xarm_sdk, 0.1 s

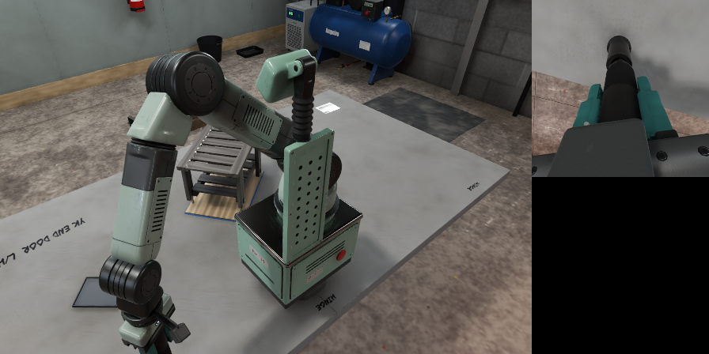R -59 422 930, 0 0 -100, 50 -87 0, 37. Camera -491 473 1644, 63 -48 -61, -62 -79 -2
arm.set_servo_cartesian([-59.4, 421.7, 930.2, 180.0, 0.3, 29.9])
arm.set_gripper_position(336)

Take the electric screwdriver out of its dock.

arm.set_servo_cartesian([-59.1, 423.4, 975.7, 179.9, 0.1, 29.8])
arm.set_gripper_position(246)
